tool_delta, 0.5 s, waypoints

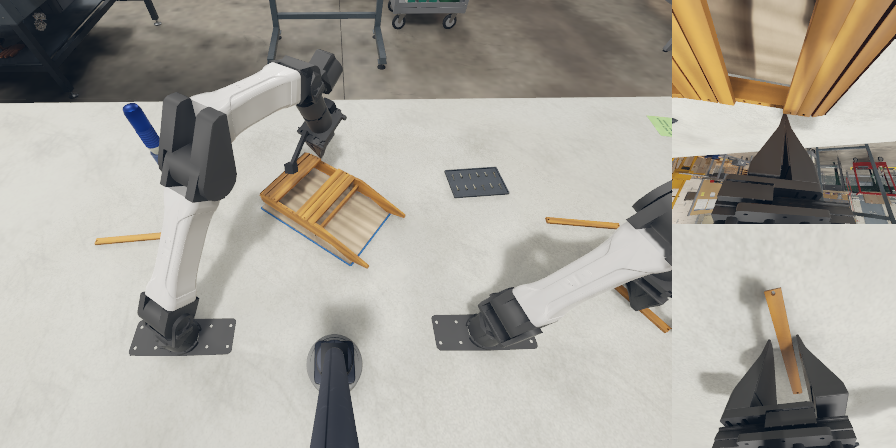R 637 619 210, 0 100 0, -87 0 -49, 32. L -39 558 578, 23 91 34, -80 -1 59, 0. Camera 1392, 0 84 55, 100 0 0

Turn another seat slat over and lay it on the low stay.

R500501500500500500479 L500500500500500500500
